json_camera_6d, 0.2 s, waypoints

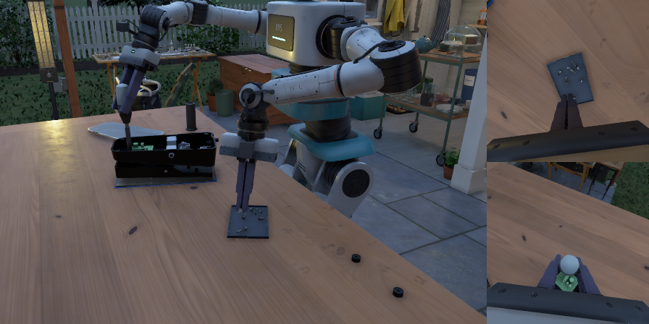R -336 -151 1126, -36 93 2, -68 -28 68, 37. L -3 103 973, -12 97 19, 97 15 -17, 3. Base. Camera 1282, 0 -92 -38
{"right": {"position": [-0.336, -0.151, 1.126], "rotation": [-0.643, -0.228, -0.732, -0.677, -0.278, 0.681], "gripper": 0.037}, "left": {"position": [-0.003, 0.103, 0.973], "rotation": [0.194, -0.170, 0.966, 0.974, 0.151, -0.169], "gripper": 0.003}, "base": [0.000, 0.000, 0.000]}

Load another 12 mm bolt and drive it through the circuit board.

{"right": {"position": [-0.336, -0.161, 1.123], "rotation": [-0.641, -0.229, -0.732, -0.677, -0.280, 0.681], "gripper": 0.027}, "left": {"position": [-0.030, 0.088, 0.988], "rotation": [0.334, 0.006, 0.943, 0.908, 0.266, -0.324], "gripper": 0.000}, "base": [0.000, 0.000, 0.000]}
